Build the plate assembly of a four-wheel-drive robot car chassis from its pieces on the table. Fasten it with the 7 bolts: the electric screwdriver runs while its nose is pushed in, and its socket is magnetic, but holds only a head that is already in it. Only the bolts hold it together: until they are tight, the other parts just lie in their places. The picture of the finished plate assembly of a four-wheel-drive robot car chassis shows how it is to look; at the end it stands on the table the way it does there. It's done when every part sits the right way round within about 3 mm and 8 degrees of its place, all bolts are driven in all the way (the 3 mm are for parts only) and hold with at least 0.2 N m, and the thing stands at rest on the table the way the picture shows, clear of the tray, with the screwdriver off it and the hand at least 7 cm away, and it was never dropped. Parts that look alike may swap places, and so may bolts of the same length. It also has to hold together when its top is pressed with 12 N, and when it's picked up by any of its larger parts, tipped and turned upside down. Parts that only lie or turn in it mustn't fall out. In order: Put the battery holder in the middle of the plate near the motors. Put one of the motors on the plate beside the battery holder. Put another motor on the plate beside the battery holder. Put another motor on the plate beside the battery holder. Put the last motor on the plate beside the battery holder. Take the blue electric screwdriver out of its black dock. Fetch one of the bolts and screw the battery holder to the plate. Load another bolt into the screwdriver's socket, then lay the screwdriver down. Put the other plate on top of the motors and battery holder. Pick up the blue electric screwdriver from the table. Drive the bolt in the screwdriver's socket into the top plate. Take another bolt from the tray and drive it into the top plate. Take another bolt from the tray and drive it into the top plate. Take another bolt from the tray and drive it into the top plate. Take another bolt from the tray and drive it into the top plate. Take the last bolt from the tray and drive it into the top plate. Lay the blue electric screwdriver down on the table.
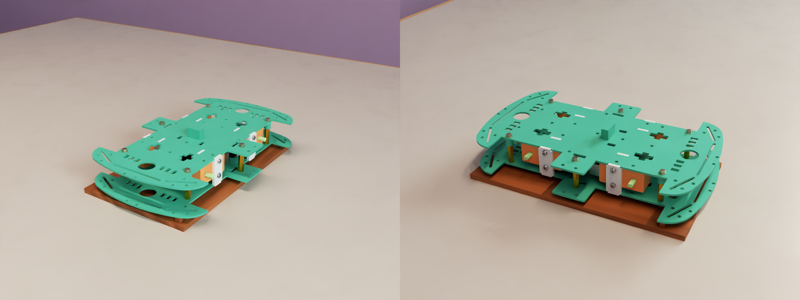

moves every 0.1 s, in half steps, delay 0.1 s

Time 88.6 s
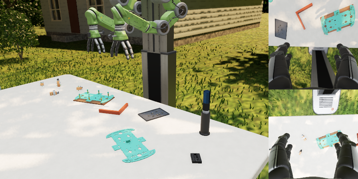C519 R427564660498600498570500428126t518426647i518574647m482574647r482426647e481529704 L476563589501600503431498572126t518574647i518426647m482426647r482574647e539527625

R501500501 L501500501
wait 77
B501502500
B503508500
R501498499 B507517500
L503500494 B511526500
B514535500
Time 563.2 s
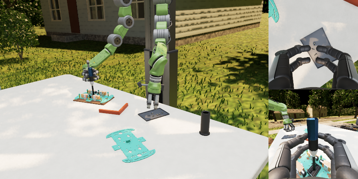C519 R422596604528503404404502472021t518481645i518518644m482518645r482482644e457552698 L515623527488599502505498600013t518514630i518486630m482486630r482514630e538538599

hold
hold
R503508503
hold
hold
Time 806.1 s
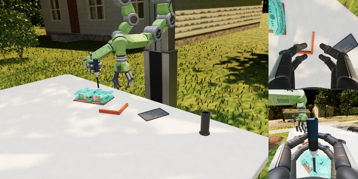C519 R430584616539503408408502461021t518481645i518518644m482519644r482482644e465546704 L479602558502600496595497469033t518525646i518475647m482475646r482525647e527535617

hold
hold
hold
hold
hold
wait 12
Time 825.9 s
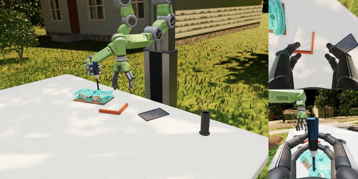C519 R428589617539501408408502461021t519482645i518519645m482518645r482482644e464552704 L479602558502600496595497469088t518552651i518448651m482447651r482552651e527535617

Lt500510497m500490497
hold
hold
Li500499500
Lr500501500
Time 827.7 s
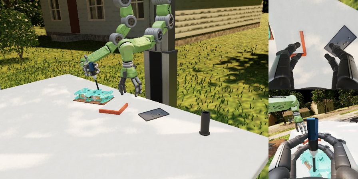C519 R424589612540508409410521463021t519481645i518518645m482519645r482482644e460550701 L490608549504600500588496452079t518552650i518456651m482457651r482543651e528537611

R477508480519500480500 L542522472503520497500t500487497i500511495m500511495r500489495
R484504485516500482500 L542524472503520497500t500483496i500517494m500517494r500483494
R492494491509502489500 L541524471503520497500i500510497m500510497r500490497
R499478499501502499500 L542522472503520497500t500491497i500509498m500509497r500491497
R501464507495502507500 L542520472502520496500t500498498i500501499m500501498r500499498
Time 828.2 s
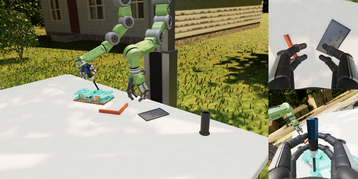C519 R418591607542516410415541467021t519481645i518518645m482519645r482482644e454548697 L500615541507600503577497437038t518530645i518476644m482476644r482524644e529539605

R496458520490506512500t500525488 L541520474502520496500t500498498i500503498m500503498r500497498
R483462537488512516500 L541522474503518497500t500501499i500498499m500498499r500502499
R462470553488518516500 L538522474503518497500t500498498i500502498m500502498r500498498
R447480567489524518500 L532518476503516497500t500501499i500498499m500498499r500502499
R439486572488528519500 L525512483500512497500t500498498i500502498m500501498r500498498
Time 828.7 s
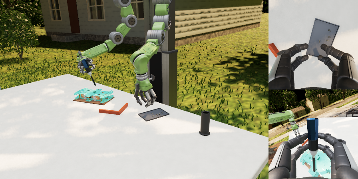C519 R414582613533513406409530472021t519481645i518518645m482519645r482482644e460548703 L511620534510599505565498424032t518527642i518479642m482479642r482521641e529539598

R435490578488530519500 L516508491500508497500t500498498i500502498m500502498r500498498
R434494582488532519500 L509502498i500503498
R435496580489532521500 L503498500t500499499
R438496575489530521500 Lt500493493i500513482m500513483r500487483
R447496564491526517500 Lt500487485m500513483r500487483
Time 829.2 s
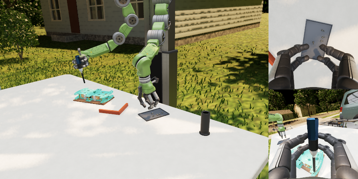C519 R397580633505507400401512496021t519481645i518518645m482519645r482482644e465549708 L515622531512599506560497420027t518524639i518481640m482481639r482519639e530539595

R459494548494520511500 Li500507488m500508488r500492488
R475494529495512507500 Lt500496493i500499499m500499499r500500499
R488496514 Lt500501499i500497502r500502502
R498498504499502501500 Lt500502505i500493507m500494506r500507507
Lt500502506m500494506
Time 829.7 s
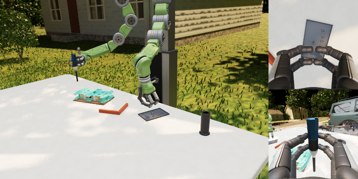C519 R387579643490501400401503510021t519481645i518518645m482519645r482482644e465550709 L515623531512599506560497420005t519512625i518491624m482492625r482508625e530539596

R501498501
hold
hold
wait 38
L501500501
L504506504
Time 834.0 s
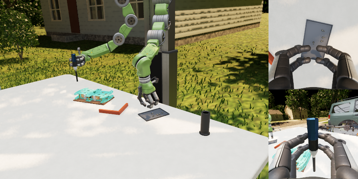C519 R387579643490501401401503510021t519481645i518518645m482519645r482482644e465550709 L515623531512599506560497420013t519514631i518486630m482486630r482514631e530539596

L510514508
L519526515
L527536518
L529542520
L523542517
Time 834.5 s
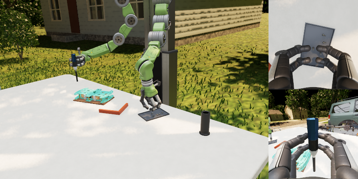C519 R387579643490501401401503510021t519481645i518518645m482519645r482482644e465550709 L519629534512599506560497420013t519514631i518486630m482486630r482514631e531541597

L516534512
L510524508
L504516504
L503514503
L503510503
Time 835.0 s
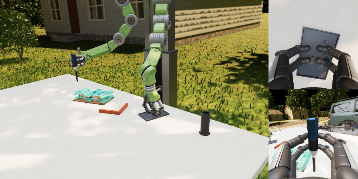C519 R387579643490501401401503510021t519481645i518518645m482519645r482482644e465550709 L521636536512599506560497420013t519514631i518486630m482486630r482514630e532544598

L503510503501500501500
Lm500499502
Lt500498500i500502500m500501502r500499502
Lt500497499i500503499m500501501r500499501
Lt500496498i500506498m500504499r500496499
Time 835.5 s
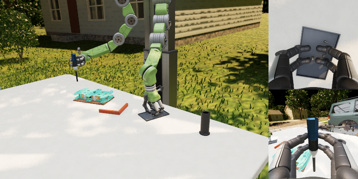C519 R387579644490501401401503510021t519481645i518518645m482519645r482482644e465550709 L521636536511599505560498420011t519513631i518487630m482487629r482513629e533544598

L503508506t500495497i500507496m500506498r500494498
Lt500495498i500506497m500506498r500494498
Li500504498m500505499r500496499
Lt500499500i500501500m500501501r500499501
Lt500498500i500502500m500502501r500498501
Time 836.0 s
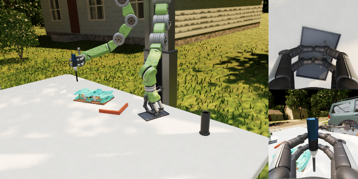C519 R387579643490501401401503510021t519481645i518518645m482519645r482482644e465550709 L521637536511599506560498420000t519507628i518494627m482492626r482507626e533544598

Lt500499500i500500501m500500501r500499501
Lt500498499i500502499m500502500r500498500
Li500503499m500503500r500497500
Lt500497498i500505498m500505499r500495499
Lt500497499
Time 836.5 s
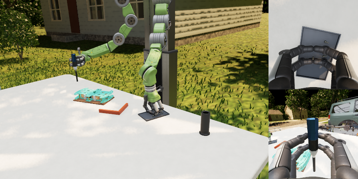C519 R387579644490501401401503510021t519481645i518518645m482519645r482482644e465550709 L521637536511599506560498420000t519507629i518494628m482493627r482507627e533544598

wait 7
L503502503i500503499m500504499r500496499
L501494501t500498499r500497500
L501488501m500503499
L500486500i500502499m500503499
L501486501
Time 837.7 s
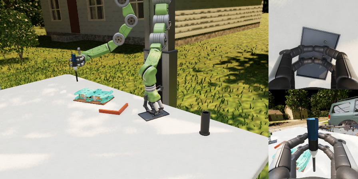C519 R387579643490501401401503510021t519481645i518518645m482519645r482482644e465550709 L521636536511599506560498420000t519507629i518494628m482493629r482507629e533544598

L503486503r500498499
L501482501t500499499m500502499
L500478500
L500476503
L501476501
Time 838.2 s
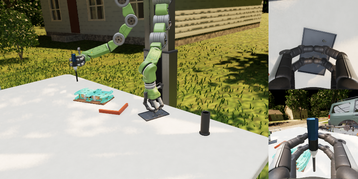C519 R387579643490501401401503510021t519481645i518518645m482519645r482482644e465550709 L521632536511599506560498420000t519507629i518494629m482493629r482507629e533543599

L501482501t500497499i500503499m500503499r500497499
hold
hold
L500498500
hold
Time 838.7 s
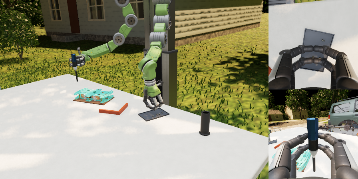C519 R387579643490501401401503510021t519481645i518518645m482519645r482482644e465550709 L521628536511599506560498420000t519506629i518494629m482493629r482507629e533542600

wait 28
Rm499464480r499536480
Rm499464480r499536480
Rm499464480r499536480
Ri499465480m499464480r499536480
Ri499465480m499464480r499536480
Ri499465480m499464480r499536480
Ri499465480m499464480r499536480
Ri499465480m499464480r499536480
Ri499465480m499464480r499536480
Ri499465480m499464480r499536480
Ri499465480m499464480r499536480
Ri499465480m499464480r499536480
Ri499465480m499464480r499536480
Ri499465480m499464480r499536480
Ri499465480m499464480r499536480
Ri499465480m499464480r499536480
Ri499465480m499464480r499536480
Ri499465480m499464480r499536480
Ri499465480m499464480r499536480
Ri499465480m499464480r499536480
Ri499465480m499464480r499536480
Ri499465480m499464480r499536480
Ri499465480m499464480r499536480
Ri499465480m499464480r499536480
Ri499465480m499464480r499536480
Ri499465480m499464480r499536480 L501492501
Ri499465480m499464480r499536480 L500482503
Ri499465480m499464480r499536480 L491468511500504500500
Ri499465480m499464480r499536480 L479458522499510501500
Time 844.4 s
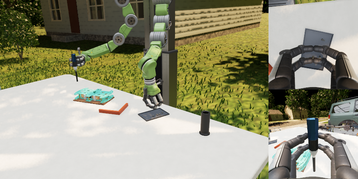C519 R387579643490501401401503510021t519481645i518518645m482519645r482482644e465550709 L521626536512599506560498420000t519506629i518494629m482493629r482507629e533542601

Ri499465480m499464480r499536480 L463452534499516501500
Ri499465480m499464480r499536480 L450454543500522503500
Ri499465480m499464480r499536480 L438458548503528503500
Ri499465480m499464480r499536480 L432464551503530503500
Ri499465480m499464480r499536480 L429470553500532503500
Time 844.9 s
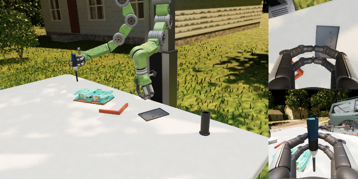C519 R387579644490501401401503510021t519481645i518518645m482519645r482482644e465550709 L509615545511599503545498410000t519506629i518494629m482493629r482507629e532541610

Ri499465480m499464480r499536480 L429476556500532503500
Ri499465480m499464480r499536480 L429480556503532503500
Rt500524488i499465480m499464480r499536480 L428484557503532503500
Ri499465480m499464480r499536480 L429488559501532504500
Ri499465481m499464480r499536480 L432490559500534503500
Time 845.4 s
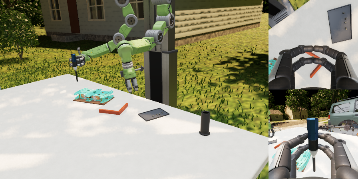C519 R387579643490501401401503510021t519481645i518518645m482519645r482482644e465550709 L490610558509600500518499402000t519506629i518494629m482493629r482507629e529540617

Ri499465481m499464480r499536480 L431494558500534503500
Ri499465480m499464480r499536480 L428496555501534501500
Ri499465480m499464480r499536480 L428500555501532501500
Ri499465481m499464480r499536480 L427504556500532503500
Ri499465481m499464480r499536480 L428510557500532503500
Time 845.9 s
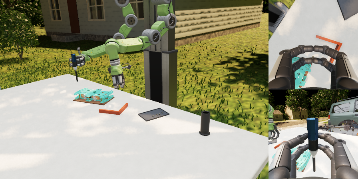C519 R387579643490501401401503510021t519481645i518518645m482519645r482482644e465550709 L471609572508600497488498401000t519506629i518494629m482493629r482507629e524540621

Ri499465480m499464479r499536480 L427514556501532501500
Ri499465480m499464480r499536480 L431518552501530501500
Ri499465481m499464480r499536480 L438518548499528501500
Ri499465481m499464480r499536480 L453514537499522501500
Ri499465480m499464479r499536480 L469508525500514503500
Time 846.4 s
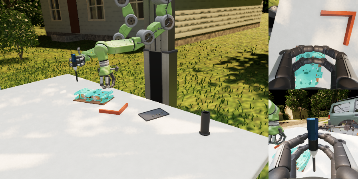C519 R387579643490501401401503510021t519481645i518518645m482519645r482482644e465550709 L452613585507600495462498408000t519506629i518494629m482493629r482507629e515540622

Ri499465480m499464479r499536480 L487504512
Ri499465481m499464480r499536480 L498502504501502501500
Ri499465481m499464480r499536480
Ri499465480m499464479r499536480
Ri499465480m499464479r499536480 L503498500
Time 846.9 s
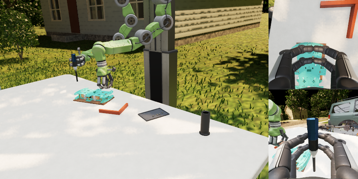C519 R387579644490501401401503510021t519481645i518518645m482519645r482482644e465550709 L449614587506600495458498409000t519506629i518494629m482493629r482507629e512540623

Ri499465481m499464480r499536480
Ri499465481m499464480r499536480
Ri499465480m499464479r499536480
Ri499465480m499464479r499536480
Ri499465480m499464479r499536480
Ri499465481m499464480r499536480
Ri499465481m499464480r499536480
Ri499465480m499464479r499536480
Ri499465480m499464479r499536480
Ri499465480m499464479r499536480
Ri499465481m499464480r499536480
Ri499465481m499464480r499536480
Ri499465480m499464479r499536480
Ri499465480m499464479r499536480
Ri499465480m499464479r499536480 L503506500
Ri499465481m499464480r499536480 L503514500
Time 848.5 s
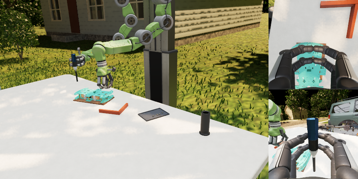C519 R387579644490501401401503510021t519481645i518518645m482519645r482482644e465550709 L449614587506600495458498409000t519506629i518494629m482493629r482507629e512540623

Ri499465481m499464480r499536480 L503528500500502500500
Ri499465480m499464479r499536480 L501538499
Ri499465480m499464479r499536480 L501538499
Ri499465480m499464479r499536480 L503534500499502501500
Ri499465480m499464479r499536480 L503522500
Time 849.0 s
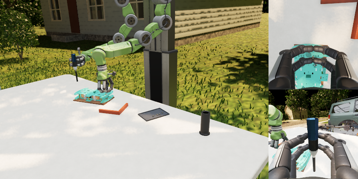C519 R387579644490501401401503510021t519481645i518518645m482519645r482482644e465550709 L449622587507600495457498410000t519506629i518494629m482493629r482507629e511542622

Ri499465480m499464479r499536480 L503514500
Ri499465480m499464479r499536480 Lt500499499i500502499m500502499r500498499
Ri499465480m499464479r499536480 Lt500502500i500498500m500499500r500502500
Ri499465480m499464479r499536480 Lt500505501i500495501m500496501r500504501
Ri499465480m499464479r499536480 Li500495502r500505502
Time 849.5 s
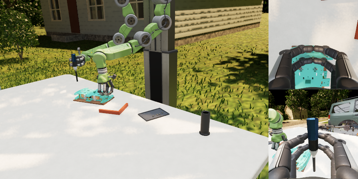C519 R387579644490501401401503510021t519481645i518518645m482519645r482482644e465550709 L449625587506600494456498410000t519507630i518493629m482493629r482507629e511543622

Ri499465480m499464479r499536480 Lr500503501
Ri499465480m499464479r499536480 Li500498501m500498501r500502501
Ri499465480m499464479r499536480 Lt500503500i500497500m500496500r500503500
Ri499465480m499464479r499536480 Lm500497500
Ri499465480m499464479r499536480 L501500501m500498500
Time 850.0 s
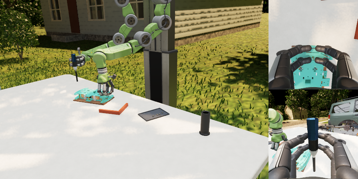C519 R387579644490501401401503510021t519481645i518518645m482519645r482482644e465550709 L449625587506600494456497410008t519512630i518488631m482488630r482512631e511543622

Ri499465480m499464479r499536480
Ri499465480m499464479r499536480 L506496497
Ri499465480m499464479r499536480 L512494495
Ri499465480m499464479r499536480 L513494494
Ri499465480m499464479r499536480 L517496495t500498500i500502500m500501500r500498500
Ri499465480m499464479r499536480 L516498494t500498499i500503499m500502499r500498499
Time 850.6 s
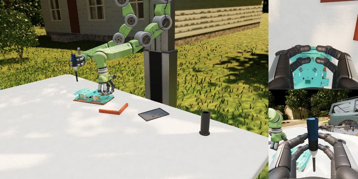C519 R387579644490501401401503510021t519481645i518518645m482519645r482482644e465550709 L450625586506600494457497410012t519514630i518486631m482486630r482514631e512543622

Ri499465480m499464479r499536480 L516500494t500497499i500505498m500504498r500495498
Ri499465480m499464479r499536480 L513504496t500497498i500505497m500505497r500495497
Ri499465480m499464479r499536480 L509504498t500497499i500504498m500504498
Ri499465480m499464479r499536480 L504504499m500503499r500497499
Ri499465480m499464479r499536480 L501502501t500498500i500502500m500502500
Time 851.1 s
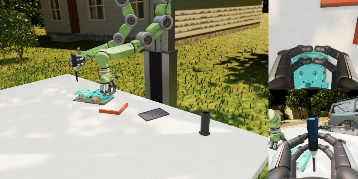C519 R387579644490501401401503510021t519481645i518518645m482519645r482482644e465550709 L453625585506600494456497410002t519510629i518492628m482491628r482508628e514544622

Ri499465480m499464479r499536480 L500500503t500498500i500502500m500502500r500498500
Ri499465480m499464479r499536480 L497498503t500498500i500502500m500502500r500498500
Ri499465480m499464479r499536480 L496498504t500498500i500502500m500503500r500497500
Ri499465480m499464479r499536480 L496498504
Ri499465480m499464479r499536480 L497498503t500498499i500503499m500503499r500497499
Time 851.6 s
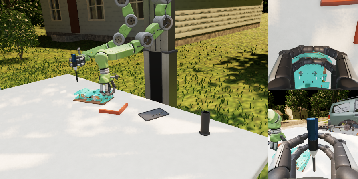C519 R387579644490501401401503510021t519481645i518518645m482519645r482482644e465550709 L452626585506600494457497410000t519507629i518494628m482493628r482506628e513543622

Ri499465480m499464479r499536480 L497498503t500497499m500504499r500497499
Ri499465480m499464479r499536480 L496500504i500503499
Ri499465480m499464479r499536480 L494498503r500496499
Ri499465480m499464479r499536480 L499494501i500504499r500496498
Ri499465480m499464479r499536480 L504490502
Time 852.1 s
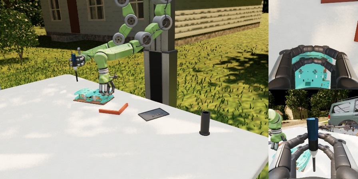C519 R387579644490501401401503510021t519481645i518518645m482519645r482482644e465550709 L451626586506600494457497410000t519506629i518494629m482494629r482506629e512543622

Ri499465480m499464479r499536480 L506480500t500499499i500502499m500502498r500498498
Ri499465480m499464479r499536480 L503468500t500501500i500499500m500499500r500501500e504500502
Ri498465480m499464479r499536480e497496500 L491470505t500507501i500492501m500493501r500507501
Ri498465480m499464479r499536480 L477482513t500507501i500492501m500492501r500508501
Ri498465480m498464479r498536480 L477490510m500494501
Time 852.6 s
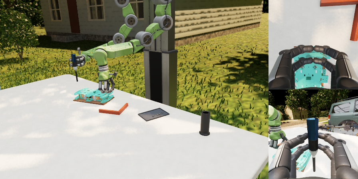C519 R387579644490501401401503510021t519481645i518518645m482519645r482482644e465551709 L451621587506600494457497410001t519509630i518492630m482492630r482508630e513543623

Ri498465480m498464479r498536480
Ri498465480m498464479r498536480
Ri498465480m498464479r498536480
Ri498465480m498464479r498536480
Ri498465480m498464479r498536480
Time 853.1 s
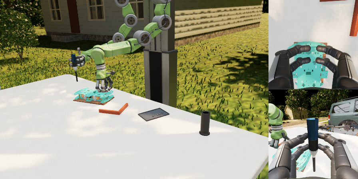C519 R387579644490501401401503510021t519481645i518518645m482519645r482482644e465550709 L447619588506600494457497410012t519514631i518486630m482486630r482514630e510541622

Ri498465480m498464479r498536480 L501500501
Ri498465480m498464479r498536480
Ri498465480m498464479r498536480
Ri498465480m498464479r498536480 L503498500
Ri498465480m498464479r498536480
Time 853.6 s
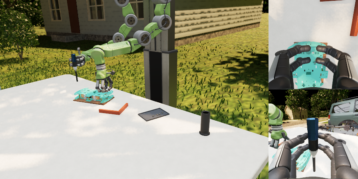C519 R387579644490501401401503510021t519481645i518518645m482519645r482482644e465550709 L447620588506600494456497410012t519514631i518486630m482486630r482515630e510541622

Ri498465480m498464479r498536480
Ri498465480m498464479r498536480
Ri498465480m498464479r498536480
Ri498465480m498464479r498536480
Ri498465480m498464479r498536480
Ri498465480m498464479r498536480
Ri498465480m498464479r498536480
Ri498465480m498464479r498536480
Ri498465480m498464479r498536480
Ri498465480m498464479r498536480
Ri498465480m498464479r498536480
Ri498465480m498464479r498536480
Ri498465480m498464479r498536480
Ri498465480m498464479r498536480
Ri498465480m498464479r498536480
Ri498465480m498464479r498536480
Ri498465480m498464479r498536480
Ri498465480m498464479r498536480
Ri498465481m498464480r498536480
Ri498465481m498464480r498536480
Ri498465480m498464479r498536480
Ri498465480m498464479r498536480
Ri498465480m498464479r498536480
Ri498465481m498464480r498536480
Ri498465481m498464480r498536480
Rt501524488i498465480m498464479r498536480
Ri498465480m498464479r498536480
Ri498465481m498464480r498536480
Ri498465481m498464480r498536480
Ri498465481m498464480r498536480
Ri498465481m498464480r498536480
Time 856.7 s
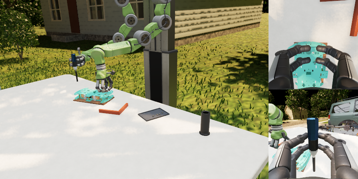C519 R387579644490501401401503510021t519482645i518518645m482519645r482482644e465550709 L447620588506600494456497410012t519514631i518486630m482486630r482515630e510541622

Ri498465481m498464480r498536480
Ri498465481m498464480r498536480
Ri498465481m498464480r498536480
Ri498465481m498464480r498536480
Ri498465481m498464480r498536480
R512496492500498500500i498465481m498464480r498536480 L503492500
R522496480500494500500i498465481m498464480r498536480 L504482496500498500500
R541498462500490500500i498465481m498464480r498536480 L515476489501490501500
R559498446500486500500i498465481m498464480r498536480 L529474479501480501500
R571496435501482501500i498465481m498464480r498536480 L553482466501468501500
R576496429500480503500i498465481m499464480r499536480 L570492452500456503500
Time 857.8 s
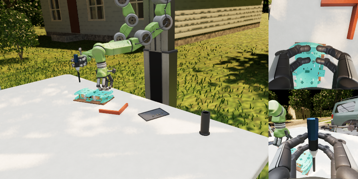C519 R394579637496502400400503504021t519482645i518518645m482519645r482482644e468550709 L450616586506600495463498407012t519514631i518486630m482486630r482515630e512541622

R576496426499480501500i499465481m499464480r499536480 L582502444500446503500
R574498424499480499500i499465481m499464480r499536480 L586506440501442501500
R573498426500480500500i499465481m499464480r499536480 L588508442501440501500
R573498426500478500500i499465481m499464480r499536480 L586508443501440501500
R576496426500478500500i499465481m499464480r499536480 L588510445501442501500
